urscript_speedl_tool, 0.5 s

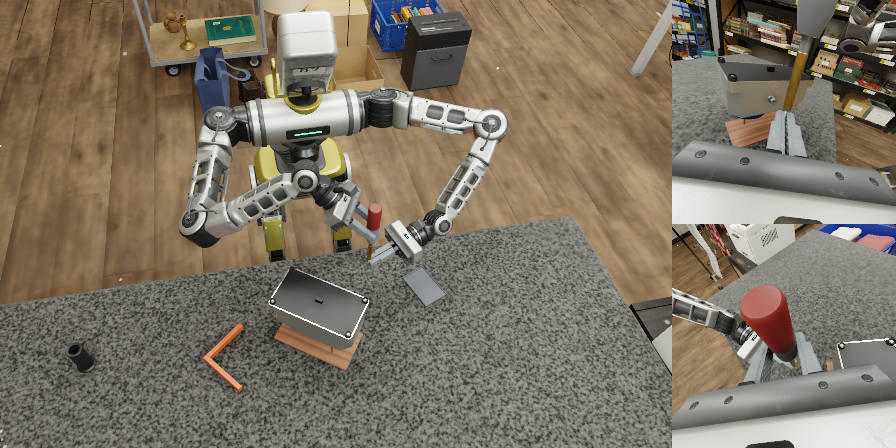R 112 981 736, 76 61 -24, -31 1 -95, 32. L 124 1123 742, -86 16 -49, -49 1 87, 2. Base. Camera 1316, 2 79 61, 100 -3 0

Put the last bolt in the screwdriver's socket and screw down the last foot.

speedl(in_tool([0.011, 0.000, -0.008, 0.00, 0.00, 0.00]), a=5) # right
rq_move(255) # right
speedl(in_tool([0.000, 0.000, 0.000, 0.00, 0.00, 0.00]), a=5) # left
rq_move(255) # left
set_base([0.000, 0.000, 0.000])
